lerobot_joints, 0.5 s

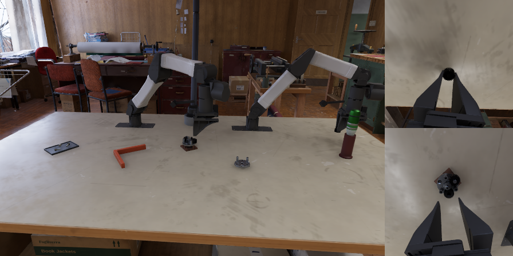R joints 55 44 54 82 90 -38, 321 30 76, 0 0 -100, -100 -6 0, 42. L joints -76 38 71 72 89 5, 160 672 50, 0 -2 -100, -99 16 -1, 24. Camera 1361 104 476, -94 -8 -35, -8 100 0
{"right_j1.pos": 55.3, "right_j2.pos": 43.9, "right_j3.pos": 54.2, "right_j4.pos": 81.9, "right_j5.pos": 89.7, "right_j6.pos": -38.1, "right_grip.pos": 56, "left_j1.pos": -75.7, "left_j2.pos": 37.6, "left_j3.pos": 70.9, "left_j4.pos": 72.4, "left_j5.pos": 89.5, "left_j6.pos": 4.9, "left_grip.pos": 33}

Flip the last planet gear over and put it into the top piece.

{"right_j1.pos": 51.7, "right_j2.pos": 35.2, "right_j3.pos": 64.9, "right_j4.pos": 73.0, "right_j5.pos": 83.5, "right_j6.pos": -32.3, "right_grip.pos": 56, "left_j1.pos": -71.0, "left_j2.pos": 19.8, "left_j3.pos": 90.4, "left_j4.pos": 62.4, "left_j5.pos": 84.2, "left_j6.pos": 0.6, "left_grip.pos": 27}
